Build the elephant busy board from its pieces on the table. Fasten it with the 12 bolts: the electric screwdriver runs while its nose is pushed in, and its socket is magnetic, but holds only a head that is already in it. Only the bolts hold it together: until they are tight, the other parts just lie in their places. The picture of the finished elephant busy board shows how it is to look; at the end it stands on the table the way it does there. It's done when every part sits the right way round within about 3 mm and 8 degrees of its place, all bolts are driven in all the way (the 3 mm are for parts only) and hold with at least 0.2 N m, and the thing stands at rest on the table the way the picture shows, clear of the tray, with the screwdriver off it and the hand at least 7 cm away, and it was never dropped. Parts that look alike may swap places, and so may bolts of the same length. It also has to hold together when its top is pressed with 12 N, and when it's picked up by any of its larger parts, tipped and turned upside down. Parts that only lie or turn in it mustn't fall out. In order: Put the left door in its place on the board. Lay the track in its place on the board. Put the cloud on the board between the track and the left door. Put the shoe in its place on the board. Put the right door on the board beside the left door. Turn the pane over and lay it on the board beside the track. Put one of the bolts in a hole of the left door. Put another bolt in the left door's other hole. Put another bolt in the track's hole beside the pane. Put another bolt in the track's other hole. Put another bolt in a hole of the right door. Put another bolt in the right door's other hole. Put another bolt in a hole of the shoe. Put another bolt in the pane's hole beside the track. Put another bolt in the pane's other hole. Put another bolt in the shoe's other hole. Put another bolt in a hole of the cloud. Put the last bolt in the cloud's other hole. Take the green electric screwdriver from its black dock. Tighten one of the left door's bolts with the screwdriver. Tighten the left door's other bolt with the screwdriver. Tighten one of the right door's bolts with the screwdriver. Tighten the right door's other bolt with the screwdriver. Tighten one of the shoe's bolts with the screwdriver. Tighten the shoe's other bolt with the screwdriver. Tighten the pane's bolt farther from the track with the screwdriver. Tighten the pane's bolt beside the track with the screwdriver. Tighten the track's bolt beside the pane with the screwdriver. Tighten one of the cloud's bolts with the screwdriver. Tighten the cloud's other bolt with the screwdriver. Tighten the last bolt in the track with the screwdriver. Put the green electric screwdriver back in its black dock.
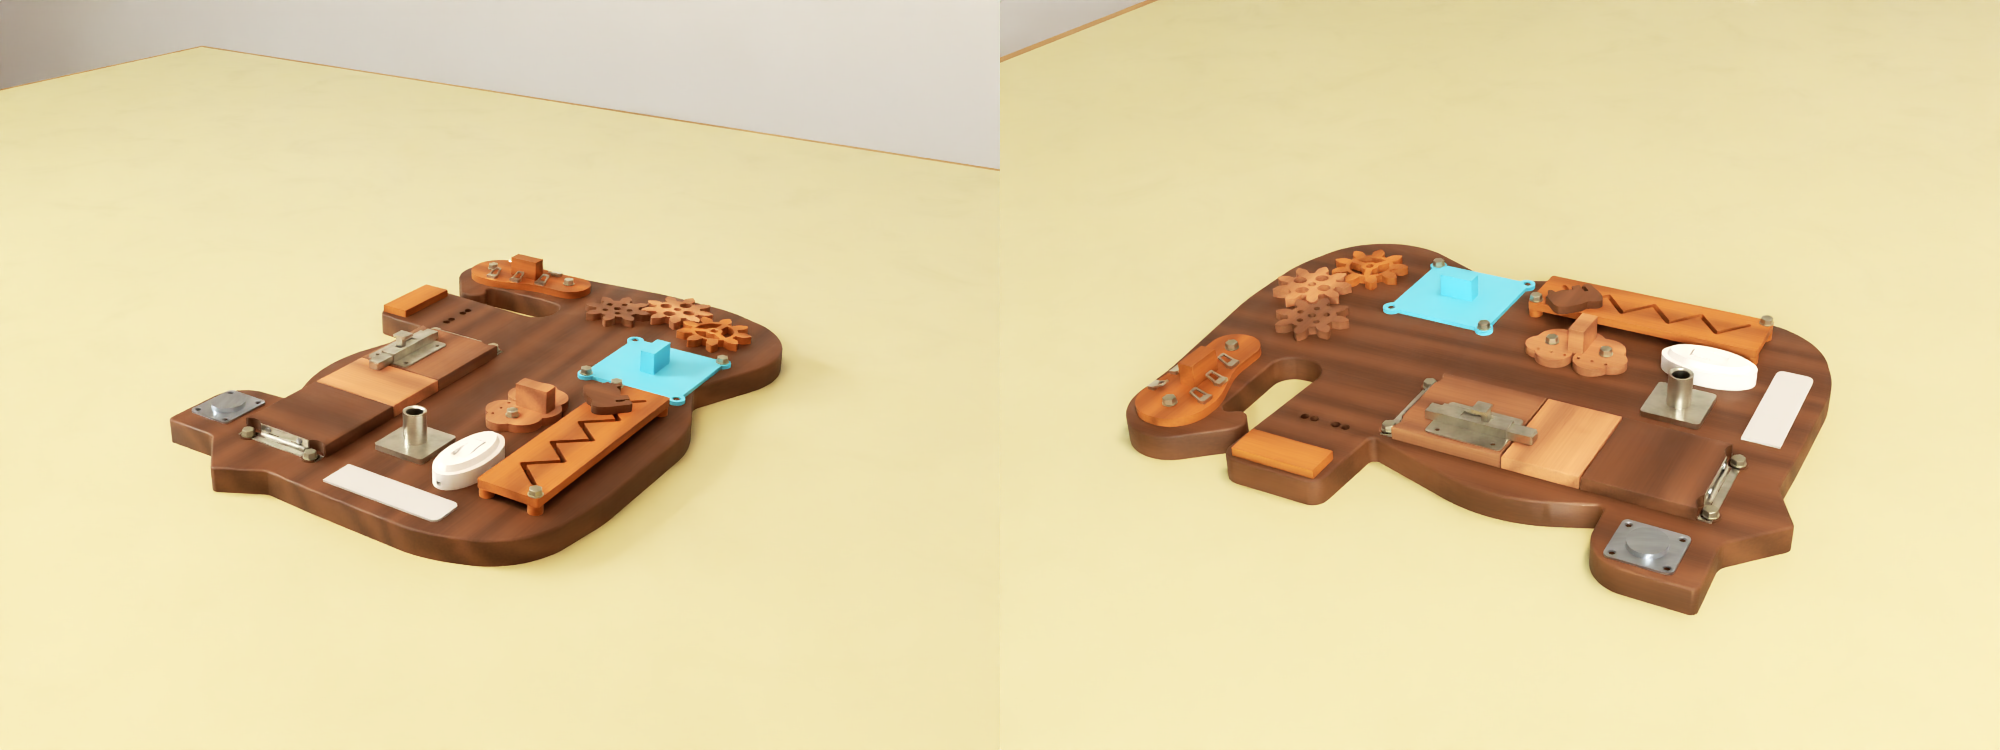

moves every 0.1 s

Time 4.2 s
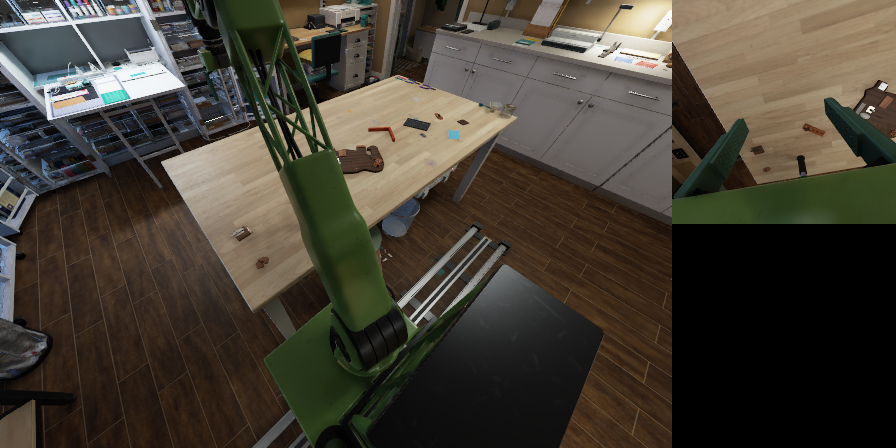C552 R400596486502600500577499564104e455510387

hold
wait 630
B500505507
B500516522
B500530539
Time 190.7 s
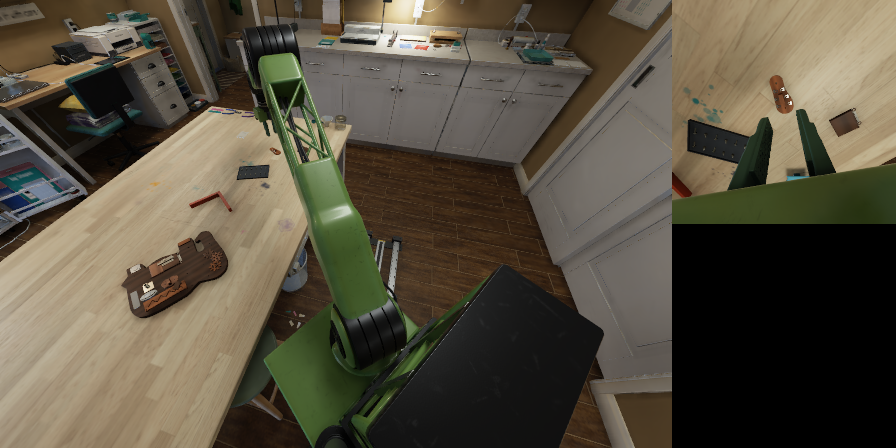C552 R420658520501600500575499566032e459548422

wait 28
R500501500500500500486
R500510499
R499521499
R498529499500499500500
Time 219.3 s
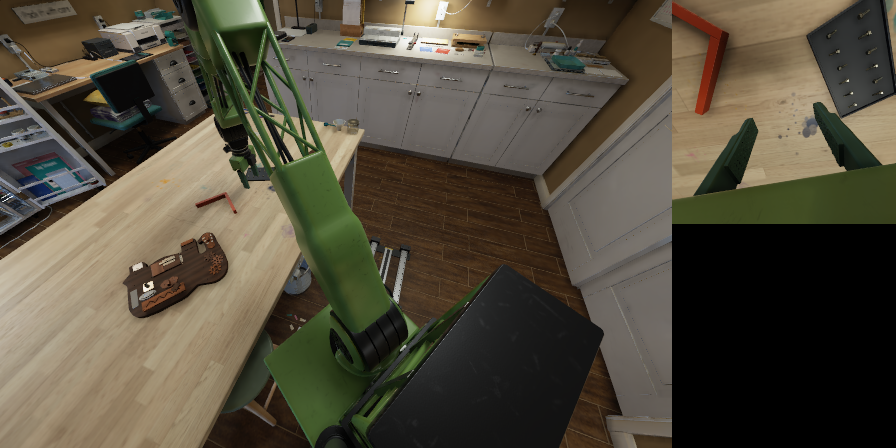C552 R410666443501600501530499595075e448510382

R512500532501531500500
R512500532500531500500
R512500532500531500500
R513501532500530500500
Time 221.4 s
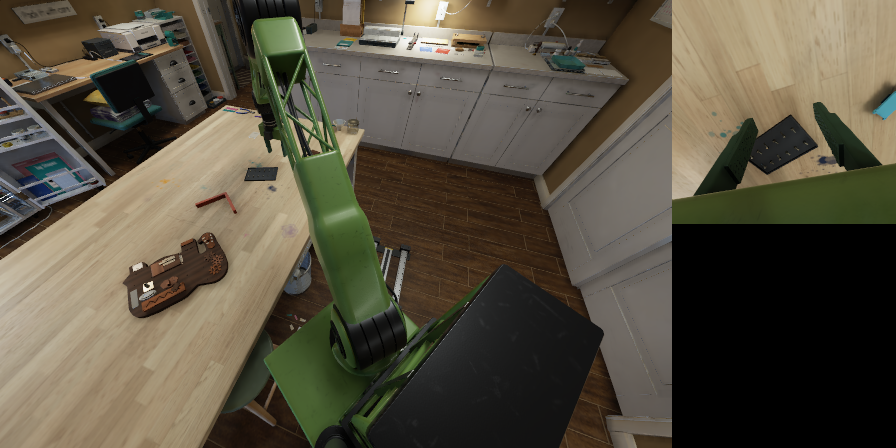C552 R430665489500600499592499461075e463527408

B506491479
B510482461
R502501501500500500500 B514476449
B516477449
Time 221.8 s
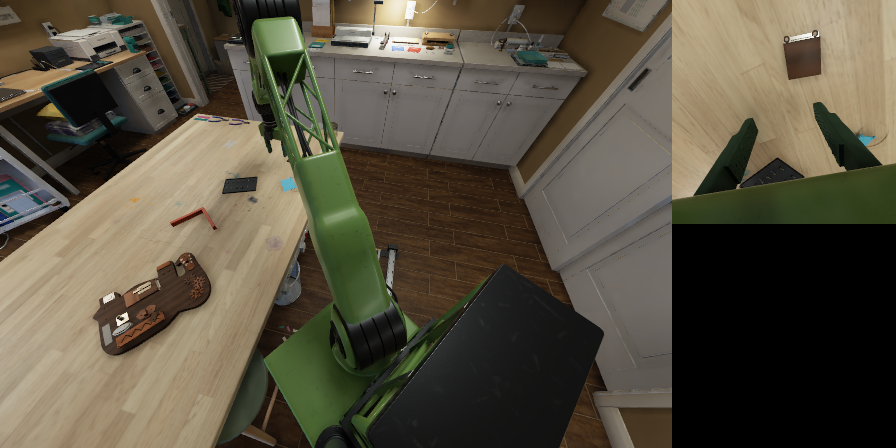C552 R430665489500600499592499461075e463527408

B513483460
B507491479
R499499499
hold
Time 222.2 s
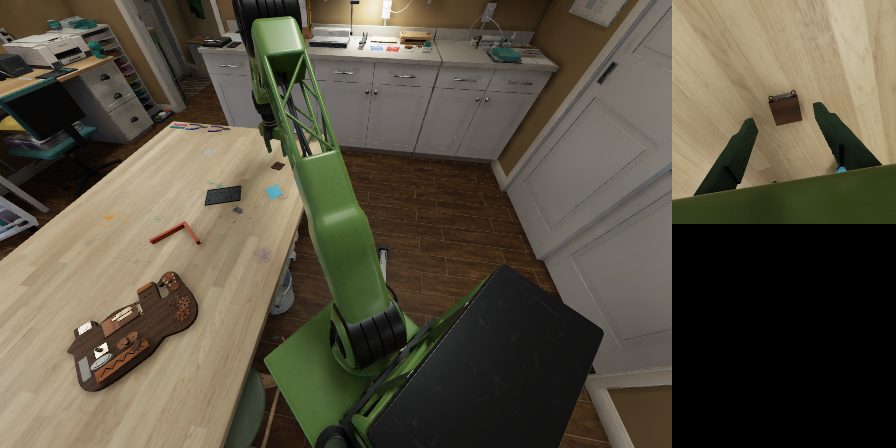C552 R430665489500600499592499461075e463527408

hold
hold
hold
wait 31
R500500500500500500482
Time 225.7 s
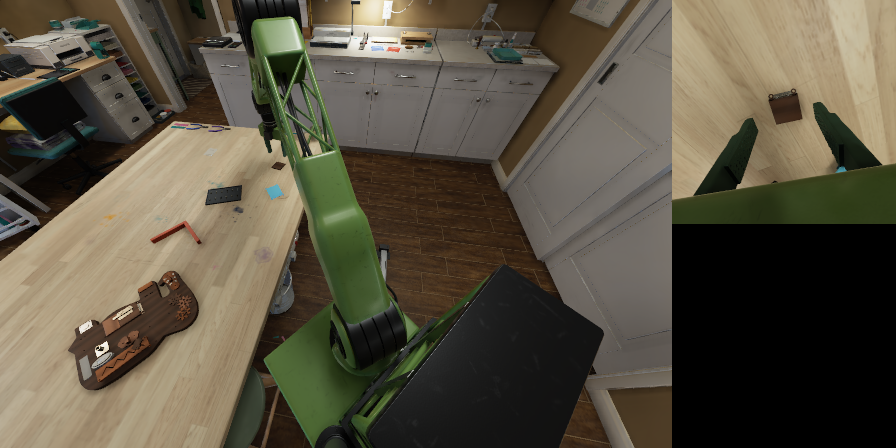C552 R430665489500600499592499461075e463528408

R500508500
R500518500
R500527500500501500500
R500529501
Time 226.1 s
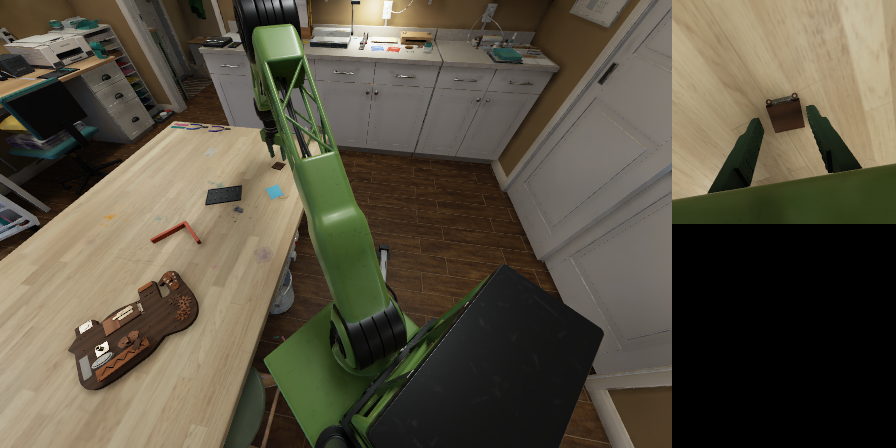C552 R430674489501600499592499460057e462531411

R500524501
R500518500
R500510500
R500505501
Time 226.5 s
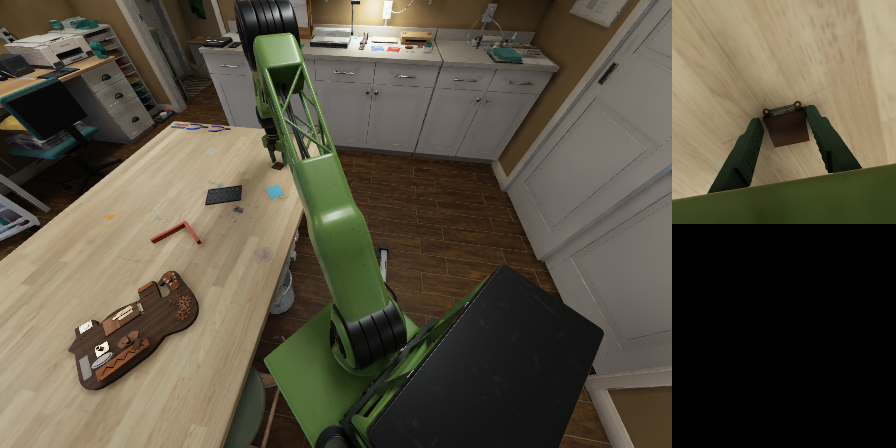C552 R430681489500600499592499460057e461536414

R500502500
R500501500500500500490
R500501500
hold
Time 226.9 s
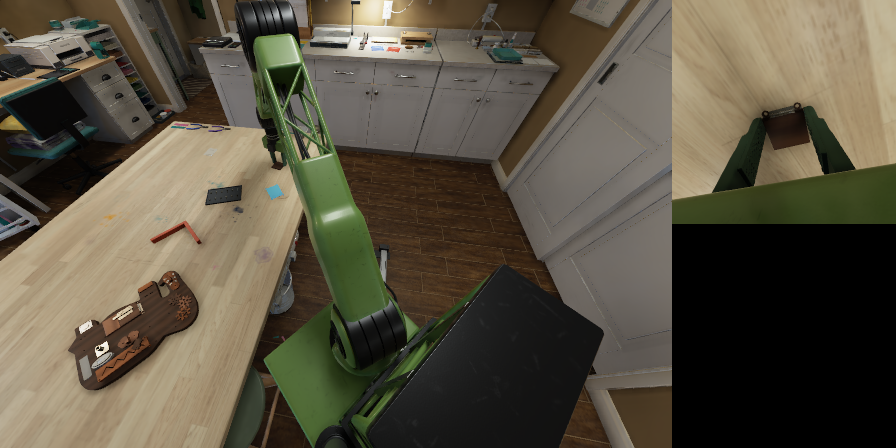C552 R430681489500600499592499460051e461536414

hold
hold
R500500500500500500494
hold
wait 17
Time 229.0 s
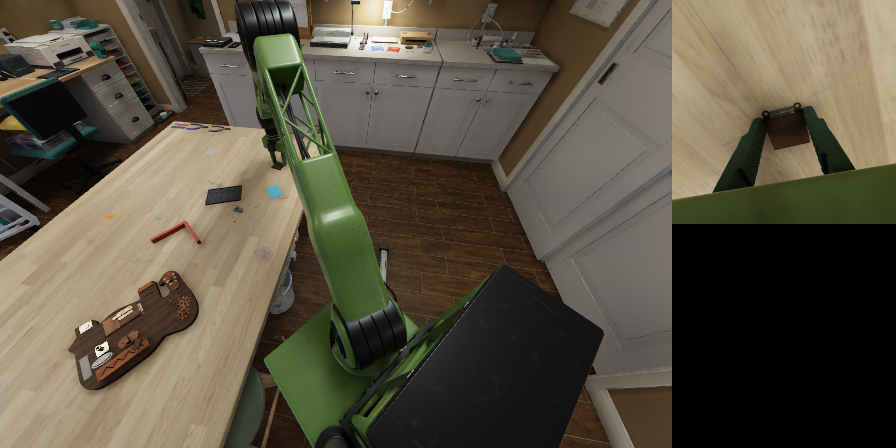C552 R430681489500600499592499460050e461536414

R500492500
R500478500
R495471492500495500500
R488474482500488500500
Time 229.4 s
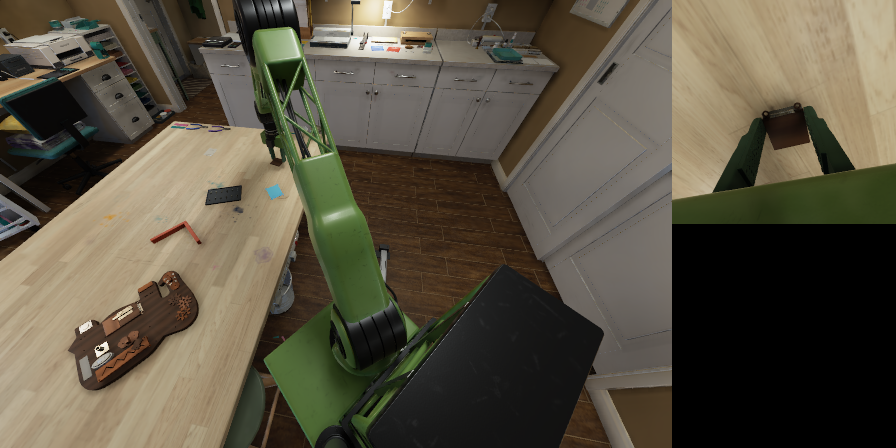C552 R429674488500600499593499462050e461531411

R480484470500480500500
R476491461500475500500
R473497457499472499500
R471498457499471499500
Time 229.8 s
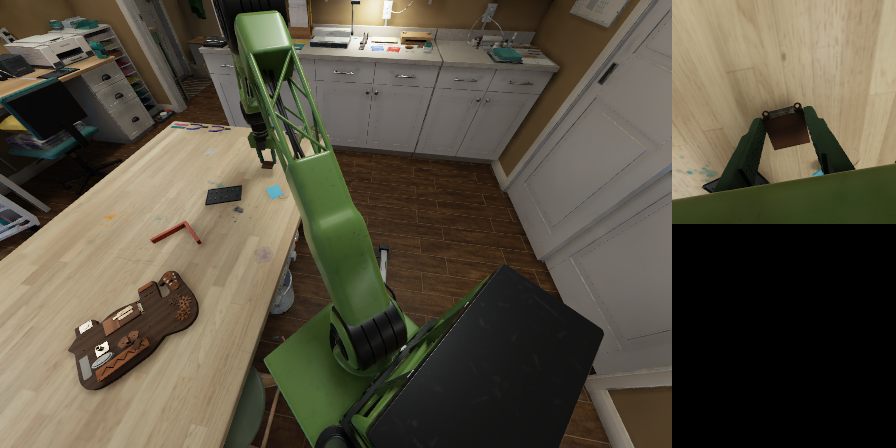C552 R421669476501600500600499491050e455524401

R471499457500470500500
R472497456500470500500
R471497456499471500500
R470498456499471500500
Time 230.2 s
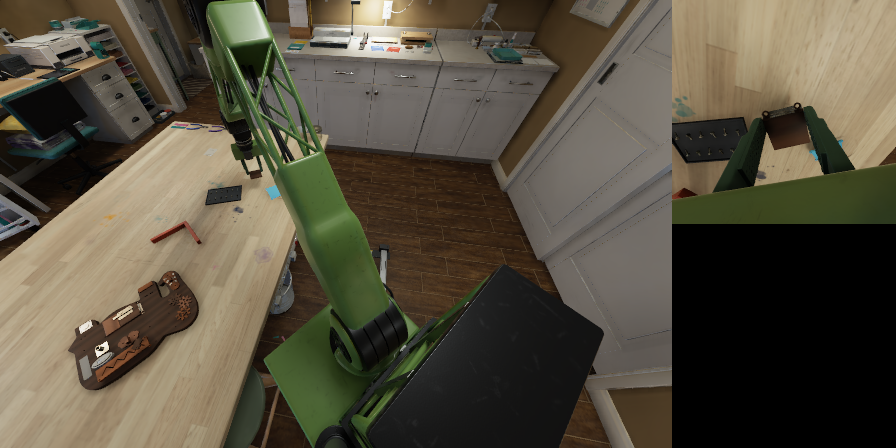C552 R409668458502600500594498535050e447518391

R471498456500471500500
R471497457500471500500
R472498457500471500500
R472498457500471500500
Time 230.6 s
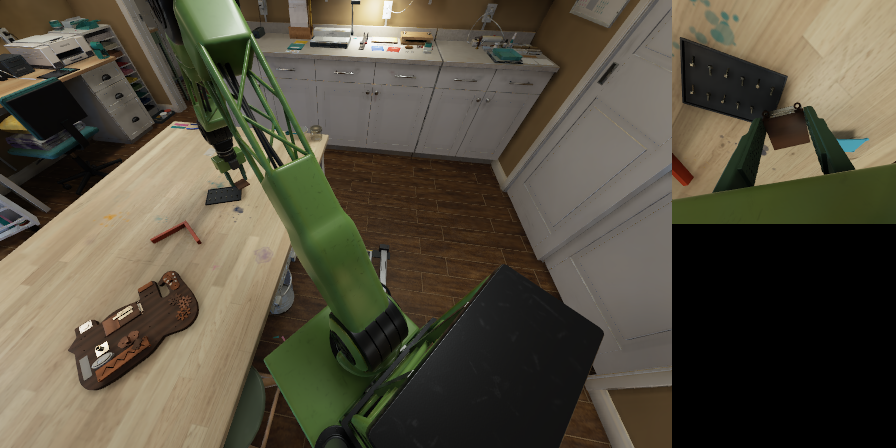C552 R394667438502600501566498575050e438514380

R472497456500471500500
R472498456499471500500
R472499456499471500500
R471498456500471500500
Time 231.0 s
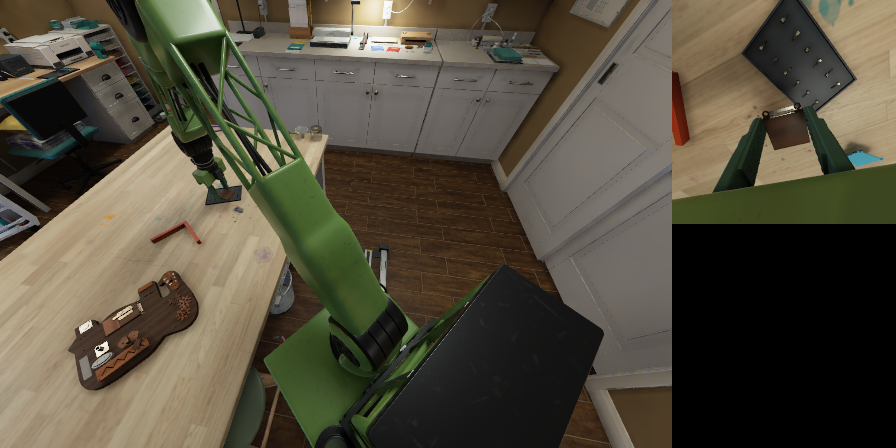C552 R381666420502600502529498596050e430511368

R471498456500471500500
R471498457500471500500
R473499458500472500500
R475499460500473500500
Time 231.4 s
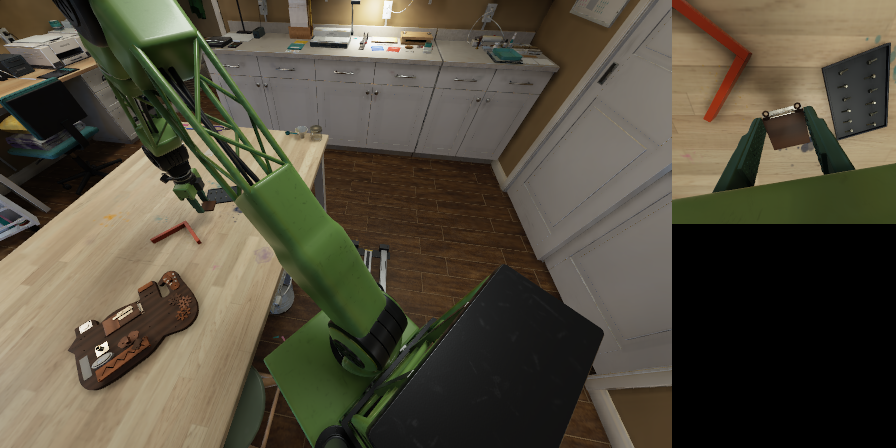C552 R368666401501600503486497599050e423509357

R480498467500478500500
R485499476499484500500
R491499486499491500500
R496500495
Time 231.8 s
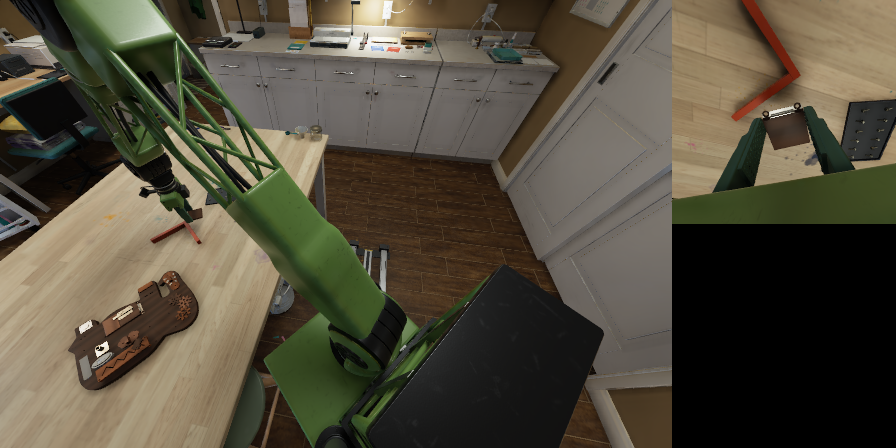C552 R361665391500600503462498592050e419509350

R499500499500499500500
hold
hold
B498502504
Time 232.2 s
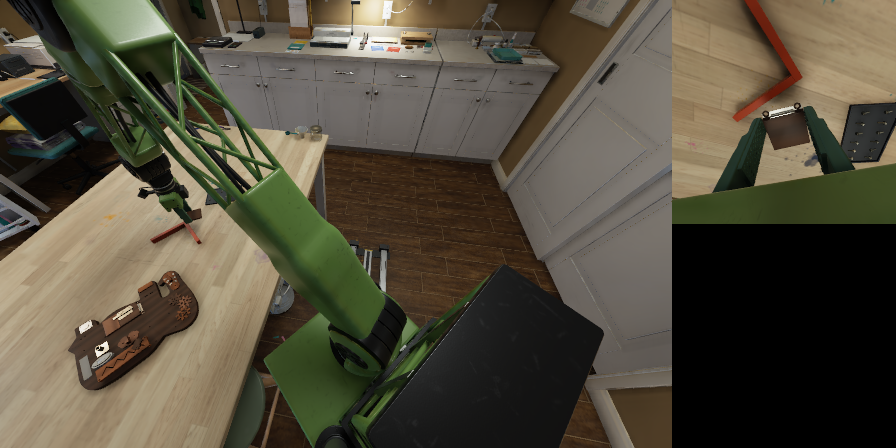C552 R361665390500600503461498592050e418509350

B491510516
B483521534
B475531550
B470539561
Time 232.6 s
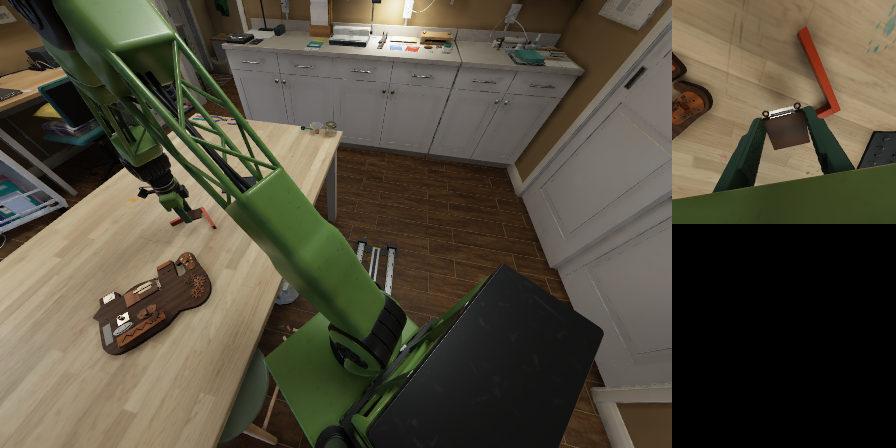C552 R361665390501600502461498592050e418509349

B469544567
B471545567
B476542561
B483536550
